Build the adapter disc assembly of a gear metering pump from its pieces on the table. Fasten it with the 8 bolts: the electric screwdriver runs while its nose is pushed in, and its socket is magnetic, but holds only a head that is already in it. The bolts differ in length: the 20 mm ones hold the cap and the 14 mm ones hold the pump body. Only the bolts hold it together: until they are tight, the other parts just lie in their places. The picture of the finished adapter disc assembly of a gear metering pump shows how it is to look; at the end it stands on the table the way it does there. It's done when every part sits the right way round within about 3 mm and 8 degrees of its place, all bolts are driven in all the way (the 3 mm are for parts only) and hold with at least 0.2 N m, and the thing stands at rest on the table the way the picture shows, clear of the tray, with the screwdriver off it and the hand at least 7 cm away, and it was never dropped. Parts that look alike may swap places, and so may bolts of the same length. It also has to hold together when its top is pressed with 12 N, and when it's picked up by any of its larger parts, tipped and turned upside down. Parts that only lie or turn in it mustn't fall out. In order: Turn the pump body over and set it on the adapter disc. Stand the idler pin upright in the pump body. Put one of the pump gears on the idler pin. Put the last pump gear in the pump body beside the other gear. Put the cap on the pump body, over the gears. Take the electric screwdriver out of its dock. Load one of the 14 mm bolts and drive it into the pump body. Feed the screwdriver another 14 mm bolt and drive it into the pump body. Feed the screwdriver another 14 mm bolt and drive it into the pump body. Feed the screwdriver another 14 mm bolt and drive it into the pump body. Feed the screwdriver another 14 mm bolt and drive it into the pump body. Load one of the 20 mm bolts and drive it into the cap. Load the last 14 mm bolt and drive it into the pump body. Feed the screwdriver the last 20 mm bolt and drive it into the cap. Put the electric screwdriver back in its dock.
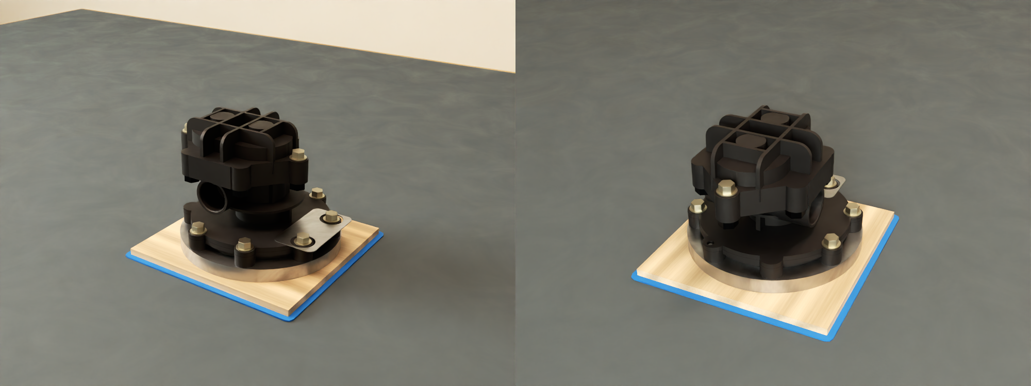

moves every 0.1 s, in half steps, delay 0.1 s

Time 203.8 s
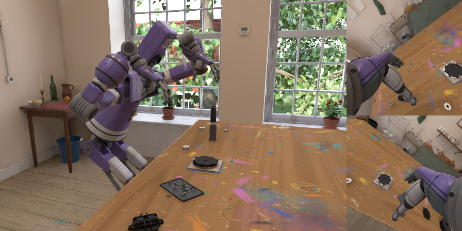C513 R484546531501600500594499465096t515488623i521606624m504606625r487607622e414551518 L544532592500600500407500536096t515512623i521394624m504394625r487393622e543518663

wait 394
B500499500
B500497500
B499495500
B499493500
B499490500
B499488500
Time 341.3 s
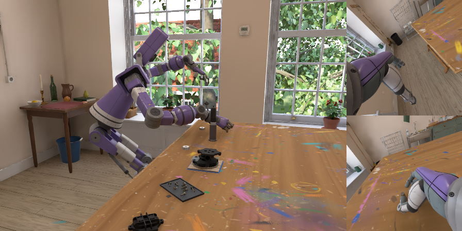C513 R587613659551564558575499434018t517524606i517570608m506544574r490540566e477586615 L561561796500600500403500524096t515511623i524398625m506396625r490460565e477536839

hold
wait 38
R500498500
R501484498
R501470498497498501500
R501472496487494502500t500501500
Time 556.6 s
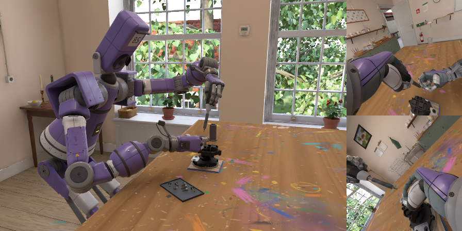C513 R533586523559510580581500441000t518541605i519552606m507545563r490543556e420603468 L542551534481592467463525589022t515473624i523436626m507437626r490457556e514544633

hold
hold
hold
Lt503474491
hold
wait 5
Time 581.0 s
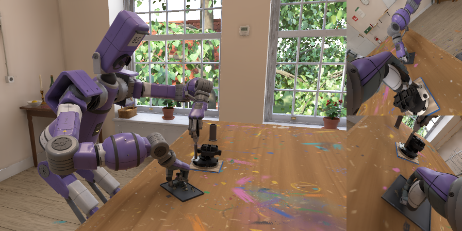C513 R504623484500600500575500566000t518540605i519554607m507545563r490543556e418573444 L526585532502600497536502593022t512473624i524439625m507435626r490456556e516554623

Li498512496
Lt504471490
hold
hold
R500500500 L500494500t503473490m499513495
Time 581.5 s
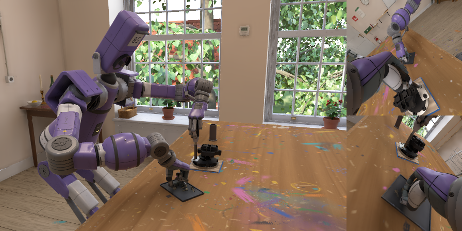C513 R504623484500600500575500566000t518540605i519554607m507545563r490543556e418573444 L525585532502600497536501593022t513473624i524438625m507435626r490456556e516554623

R502488501501502498500 L502476501
R505474504506506496500 L503454503497496501500t503473491
R511470512513514492500i501495497 L504430506494488504500
R515474520518520489500t500505498 L508412507493482508500t503472490e501460509
R516476522523524489500 L513400506493478508500
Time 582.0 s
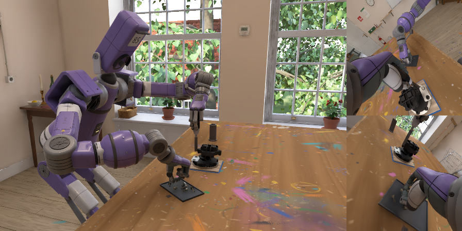C513 R506618486505600507579492560000t518540605i519554607m507545563r490543556e416573444 L526573533500600495530505595022t513473624i524438625m506435626r490456556e516551624

R514478521525524489500 L515402507493476508500
R515476524525524487500 L516412508492472510500t504472490
R517476525525524487500 L518430510492468512500
R519478525527524490500i501494496 L520458511489468513500
R519478525528522492500 L522482511489468513500
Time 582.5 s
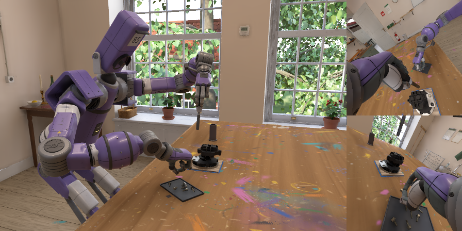C513 R511611493519594527589472537000t518540606i519554607m507545563r490543556e412574444 L530551535493599486504514599022t514473624i524438625m506435626r490456556e516541626

R519478525528522492500 L522496511491466516500e490500530
R517478525530524493500 L520498511492466516500
R515478524530522493500 L518500510492468516500
R517478525529522495500 L518500510494468517500
R517478525531520495500 L520500511494468519500
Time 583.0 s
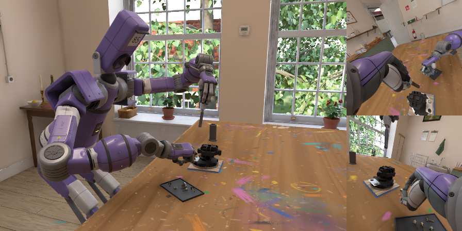C513 R517604500533583546591460508000t518540606i519554607m507545563r490543556e411580447 L536550537484595475471519594022t514473624i524438625m506435626r490456556e514542633

R516480522530520497500 L519500513494468519500
R517480525530520497500 L519500513496468520500
R517480525532518498500 L520500511496468520500
R517482525532516498500 L520500511496470520500
R517484525532516500500 L520500511497470522500
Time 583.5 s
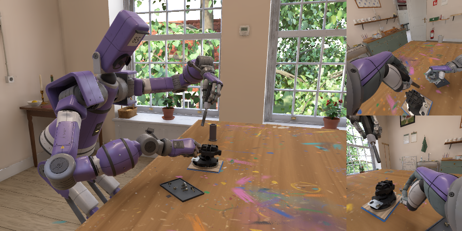C513 R522598507544566561589459480000t518540606i519554607m507545563r490543556e411592454 L541550540475590465441515580022t514473624i524438625m506435626r490456556e512542638

R517482525534516500500 L522498511499470523500e495490509
R517480525535516501500 L522498511499470523500
R519482525535514501500 L520500511499472523500
R521482526535512503500 L520502511498472525500
R521480526533510502500 L520500511499474523500
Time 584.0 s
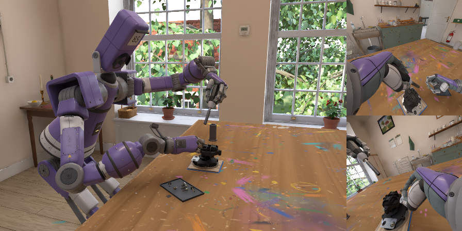C513 R527592515552544573585471456000t518540606i519554607m507545563r490543556e413605469 L546550542467583455420501560022t514473624i524438625m506435626r490456556e511541640

R519480525535510503500 L516502509501476521500
R518478527537508504500 L504512499501484515500
R518480527535506503500e520528553 L497518491
R517482526535506503500 L496514492500498500500m500514494e499502502
R515480524530506504500
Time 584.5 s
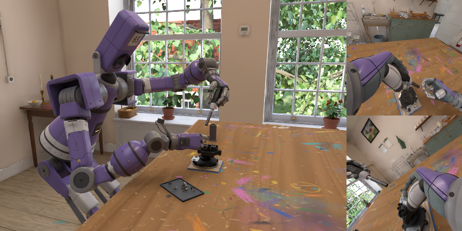C513 R533586522557521580582490444000t518540606i519554607m507545563r490543556e419613484 L548553542463578450413489548022t514473624i524438625m506435626r490456556e511542640

R511476518520504502500 L499496502500500500500
R507478511510502501500
R503484503504502499500
hold
hold
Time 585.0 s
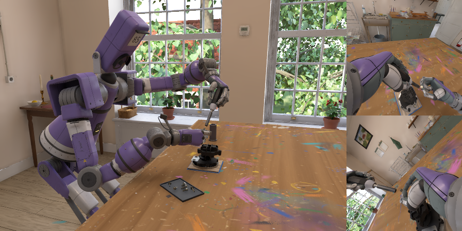C513 R535580525559510580581500441000t518540606i519554607m507545563r490543556e423616493 L548553542463578450413489547022t514473624i524438625m507435626r490456556e511541640

R499500502
hold
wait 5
Lt504472491
Lt504472490
hold
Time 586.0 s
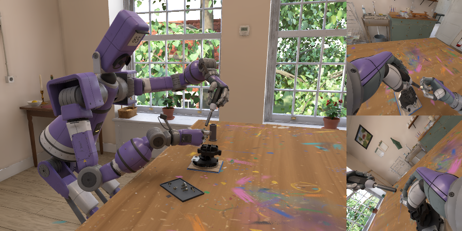C513 R535580525559510580581499441000t518540606i519554607m507545563r490543556e423616494 L548553542463578450413489548022t515473624i524438625m507435626r490456556e511541640

hold
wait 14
L496502499497500501500
L494510494493498502500
L492514493493498502500
L494512494
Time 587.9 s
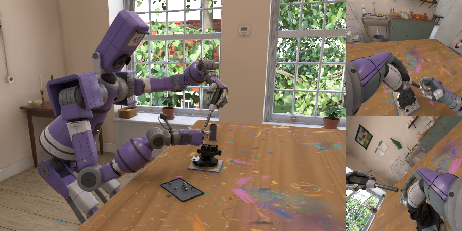C513 R535580525559510580581499441000t518540606i519554607m507545563r490543556e423616494 L547555541463576447412490547022t515473624i524438625m507435626r490456556e510542641

L496506494
L495504496
R500498500 L497502497
Rt501504499 L497500497
L496496494
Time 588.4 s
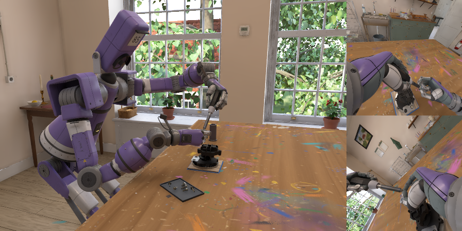C513 R535580525559510580581500441000t517540605i519554607m507545563r490543556e423616494 L546556540462576446412490547022t515473624i524438625m507435626r490456556e510543641

L494492492503500497500i498512496
L490490486511500493500
L485484480519500487500
L483482475523504482500
L480484477520510477500
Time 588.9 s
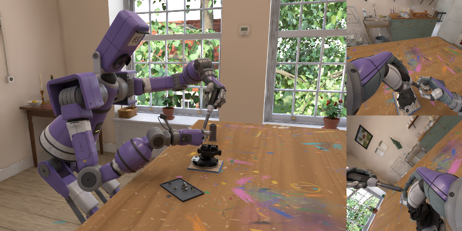C513 R535580525559510580581499441000t518539606i519554607m507545563r490543556e423616494 L544553537468583454412492546022t515473624i524438625m507435626r490456556e512540638

Rt501505498 L485488482514516477500
L491492489504526480500
L494496494497532482500
L497500497492534485500e497512510
L498500499492536485500
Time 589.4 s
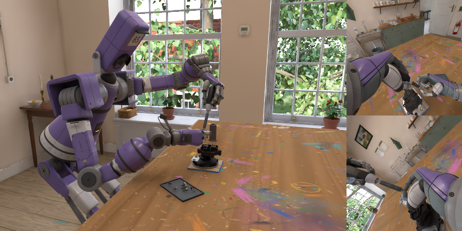C513 R535580525559510580581500441000t518539606i519554607m507545563r490543556e423616494 L541551534477591465423505564022t515473624i524438625m507436626r490456556e514538633

L498500499492536485500
L497500497492534487500
L496500499492534487500
L498500499492534487500
L498500499492536487500
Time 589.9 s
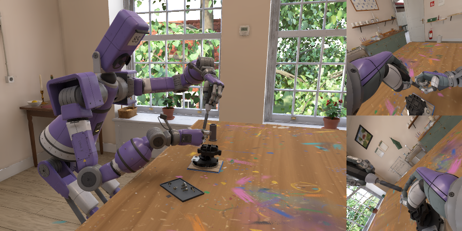C513 R535580525559510580581499441000t518539606i519554607m507545563r490543556e423616494 L541551534478591466449519584022t515473624i524438625m507436626r490456556e513542634

L499500497492536485500
L497500497492536485500t502472490
L498500499494534487500
Rt501506497 L498500499494534487500
Ri501495497 L499500497492536487500e507506477
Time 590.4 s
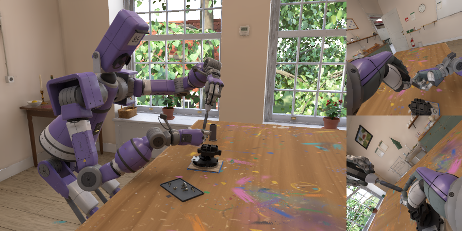C513 R535580525559510580581499441000t518539607i519554607m507545563r490543556e423616494 L540551534479592466483530594022t516473624i524438625m507436626r490456556e515547630

R500500500 L499500497492536487500
L498498499494536485500
L498498499494536485500
L497500497497522491500
Rt501506496i501496498 L496498494505496497500
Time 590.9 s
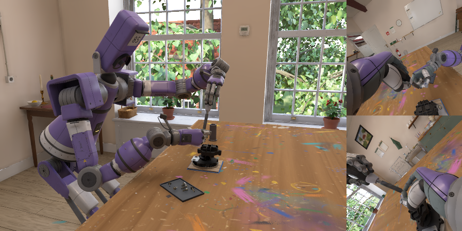C513 R535580525559510580581499441000t518539607i519553606m507545563r490543556e423616494 L540551533479592467518536591022t515473624i524438625m507436626r490456556e517548623

L494496492512476502500t502473491
L494494492513468504500
Ri500497500 L494494492513466504500t502472490i498511496
Rt500505497 L496496494513464504500
L495496496510470503500e497476516
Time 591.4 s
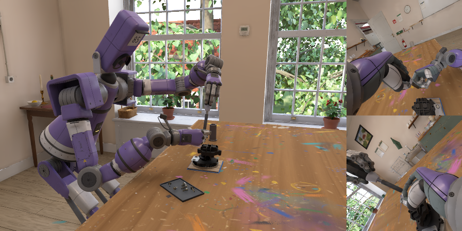C513 R535580525559510580581499441000t518541606i519552606m507545563r490543556e423616494 L539551531484595474495526597022t515473624i524438625m507436626r490456556e517545625

Ri501496499 L498494499503486503500
Rt500503499i500499500m500500501r500500501
Ri500499500m500500502r500499502 L502492501500500500500
Rm500499503r500499503
Rt501504498i500497499
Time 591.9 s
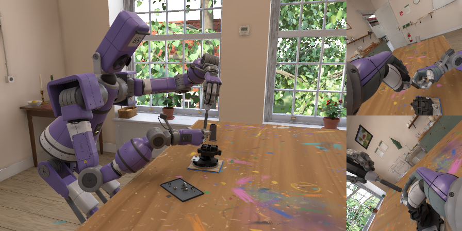C513 R535580525559510580581499441000t517541606i519552607m507545564r490542557e424616494 L539549531486596475485522596022t515473624i524438625m507436626r490456556e516542627

Rt501505498m500500501r500500501
Rt501505497i501496498r500500499
Rt501506497m500501499r500501498
R500502500i501495498m500501498
R497514495
R494526492t501505497i500496498r500500499
R493530489
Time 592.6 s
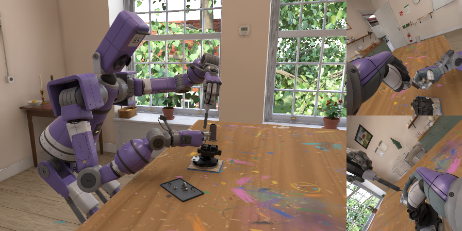C513 R534582525559510580581499441000t517541606i519552607m507545564r490543557e423617493 L539550531485596475485522596022t515473624i524438625m507436626r490456556e516541627

R495528490t501506497i501496498
R500498500i501495498
hold
hold
Ri501495497m500500499
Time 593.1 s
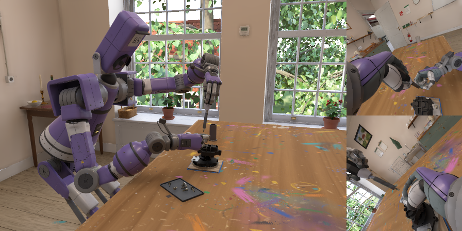C513 R534585524559510580581499441000t517541606i519551607m507545563r490543556e420617492 L539550531485596475485522596022t515473624i524438625m507436626r490456556e516541627

Rt501507496
hold
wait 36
Lt503472490
hold
hold
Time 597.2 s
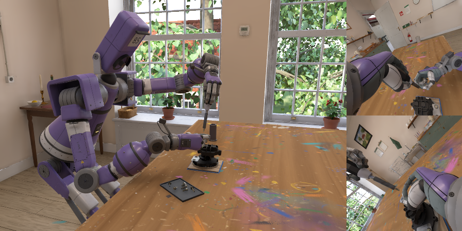C513 R534585524559510580581499441000t517541606i520551607m507545562r490543556e420617492 L539549531485596475485522596022t515473624i524438625m507436626r490456556e516541627

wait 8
Lt502472490
hold
Li498510497
hold
hold
hold
hold
hold
Lt502473490
hold
hold
hold
hold
Lt502473491
hold
hold
hold
hold
hold
hold
hold
R497500497497500501500t501511494i501491495m500500501r500500501 L503498503500498500500
R491500489491500503500t503518488i503485489m500499502 L508500513501492504500
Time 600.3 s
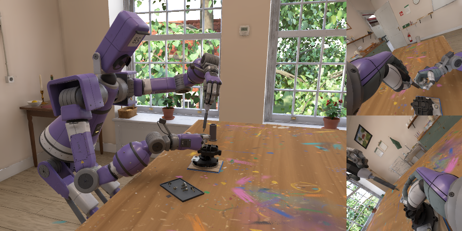C513 R534585524559511580581499441000t517541606i520551607m507545562r490543556e420617492 L539549531485596475485522596022t515473624i524438625m507435626r490456556e516541627

R483498480482498505500t503519486i503483487m500500501 L517500525502484507500
R478496472473496506500t504523482i504480483r500500499 L524498535503476509500
R473496466466496508500t504522484i504481485r500500499 L530496544503470511500
R471496465463496509500t503514490i503488491m500499503r500499503 L534498545504468514500
R469494465465494512500t501501498i500499498m500500506r500499506 L534500543504468514500
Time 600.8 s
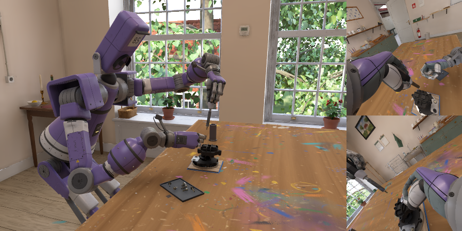C513 R528585517556532576582491444000t517543606i519552607m507545564r490543556e419613482 L545549540482595474464518591022t515473624i524438625m507435626r490456556e514541632

R468492462465494512500t501495500i499505500m500499506r500498509 L535502541504468514500
R468492462465492512500i499505501 L530518537504472512500
R472494463465492510500t500495500i499505501m499500502r500499504 L521552526504482508500e490512524
R474496464465492510500m499500502e494450441 L515580518503488505500t501474491
R472496463465490512500t500498500m500500502 L512592514501490504500
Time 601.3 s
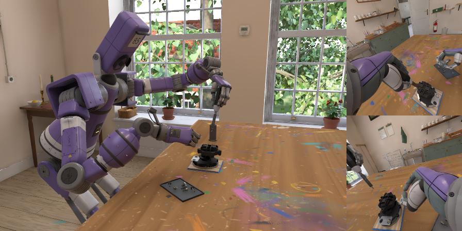C513 R520585506547561564587482453000t517537606i518557608m506544570r490540566e417603465 L552558549479594473442510581022t515473624i524438625m507435626r490456556e512542639

R471494465466490514500m500500502 L506588513501492503500i499510497
R471496465466488514500m500500502 L504586512501494503500
R471494465466488514500m500500502 L502570507501496503500i498509497
R471494465468488515500 L499552502t502474491
R471494465468488515500 L497532497500498500500
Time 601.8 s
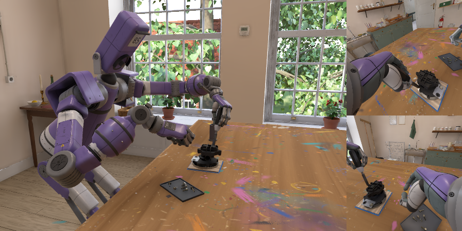C513 R511584496533583544593480468000t517536606i518558608m506544573r490540566e415589452 L554580551477593472437507577022t514473624i524438625m507435626r490456556e509550644

R471496465470488515500 L497514497
R471506465469486517500
R472524463469486517500
R474546464472488516500
R478572472474488515500
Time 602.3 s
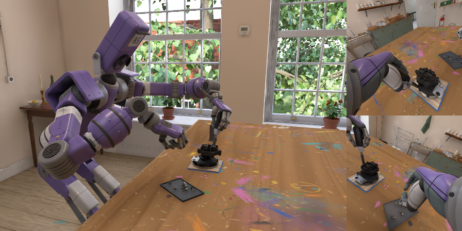C513 R503588485515597520598488485000t517536606i518558608m506544574r490540566e414578445 L553583551478593472436508577022t514473624i524438625m507435626r490456556e508552644

R482588477479490514500 Lt503474491
R483588480481492513500
R485580480484492511500
R488562486487494508500
R492536491491496503500
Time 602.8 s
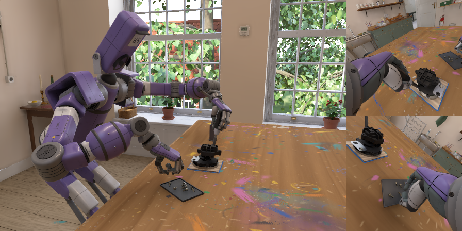C513 R498610479502600503600498495000t517536606i518558608m506544574r490540566e407579446 L553583551478593472436508577022t515473624i524438625m507435626r490456556e508552644

R497518495495498503500
hold
hold
hold
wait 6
Li499509497
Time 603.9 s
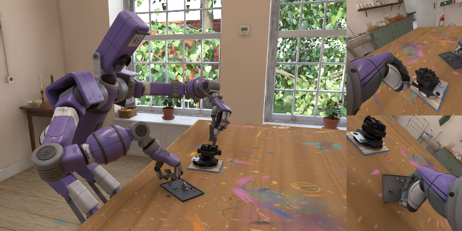C513 R497613478500600500600500496000t517536606i518558608m506544574r490540566e406580446 L553583551478593472436508577022t515473624i524438625m507435626r490456556e508552644

hold
hold
Lt502474491
hold
hold
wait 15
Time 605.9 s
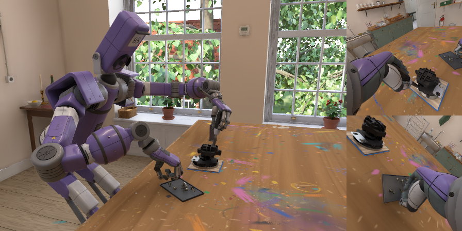C513 R497613478500600500600500496000t517536606i518558608m506544574r490540566e406580446 L553583551478593472436508577022t515473624i524438625m507435626r490456556e508552644

hold
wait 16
Lt503474491
hold
hold
Lt502474491
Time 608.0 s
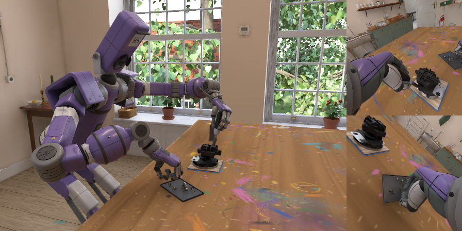C513 R497613478500600500600500496000t517536606i518558608m506544574r490540566e406580446 L553583551478593472436508577022t516473624i524438625m507435626r490456556e508552644

hold
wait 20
Lt501474491
hold
hold
hold
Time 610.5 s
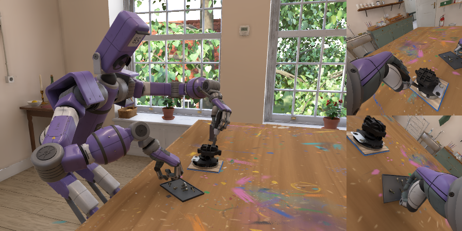C513 R497613478500600500600500496000t517536606i518558608m506544574r490540566e406580446 L553583551478593472436508577022t515473624i524438625m507435626r490456556e508552644

Lt502474491
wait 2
R499502504 L500500500
R499512515500502500500 L501506503499500502500
R498522525500504500500 L501512503497500501500
R501524523500504500500 L499510502
R500524519 L499506502
R499520510500502500500 L500504500
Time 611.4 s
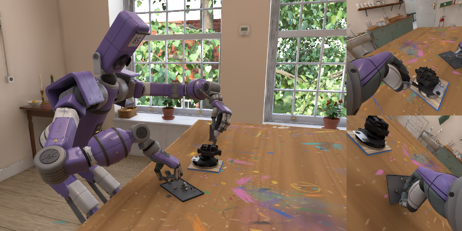C513 R497617482500600500600500494000t517536606i518558608m506544574r490540566e407584448 L553585551477593471436508576022t515473624i524438625m507435626r490456556e508553645

R499514504 L500504500
R500514500 L500502500
R500514500 L502502501i498508497
R499508502 L503502503
R501504504 L503502503
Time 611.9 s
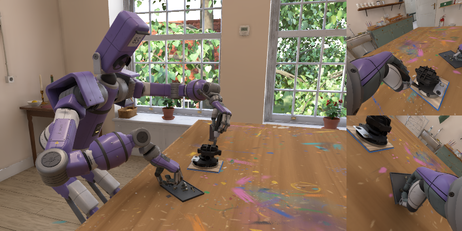C513 R497622483500600500600500493000t517536606i518558608m506544574r490540566e407586450 L554586551477593471436508576022t515473624i524438625m507435626r490456556e508554645

R501502504 L503500503t502472490i498510497m498515494
R501502504 L499498497506500496500
L486494485515500486500
L475492473523500480500
L469494467526500477500
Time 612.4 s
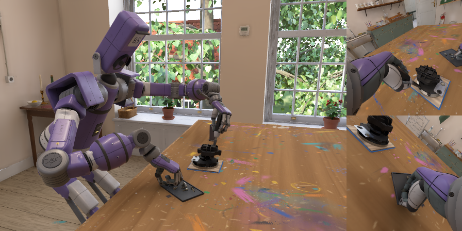C513 R497622484500600500600500493000t517536606i518558608m506544574r490540566e407587450 L553586551481595475437507577022t516473624i524437625m505435626r490457556e508553644

L471496467526500477500e518476472
L472500470524500478500t500472490
L477496474518500483500
L487496483511500491500t500473490
L492498491506500496500
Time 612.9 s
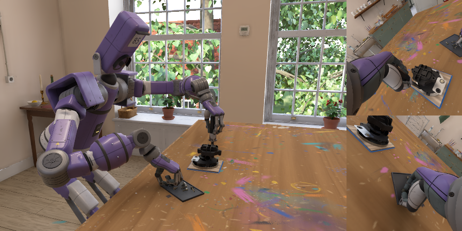C513 R497622484500600500600500493000t517536606i518558608m506544574r490540566e407587450 L546585543500600496437503578021t516472624i524437625m505435626r490457556e513548636

hold
hold
hold
Lt500473490
hold
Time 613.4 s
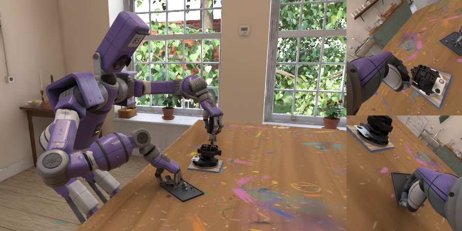C513 R497622484500600500600500493000t517536606i518558608m506544574r490540566e407587450 L545585542502600499437502578021t515473624i524437625m505435626r490457556e513547635

hold
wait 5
Lt500473490
hold
hold
hold
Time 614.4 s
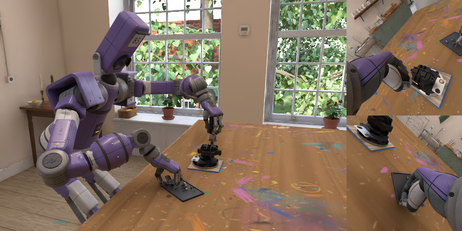C513 R497622484500600500600500493000t517536606i518558608m506544574r490540566e407587450 L545585542502600499437502578021t515472624i524437625m505435626r490457556e513547635

hold
Lm501516493
hold
hold
Lt500474491
Lm499515493
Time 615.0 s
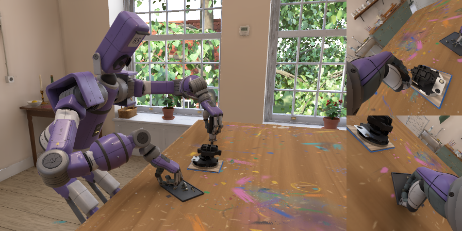C513 R497622484500600500600500493000t517536606i518558608m506544574r490540566e407587450 L546585542502600499437502578022t514473624i524438625m507435626r490457556e513547635

L500494500i498509497
L500484500t501474491
L503478503497500501500
L510484509492500506500
L515494518486500512500t502473490m499516493
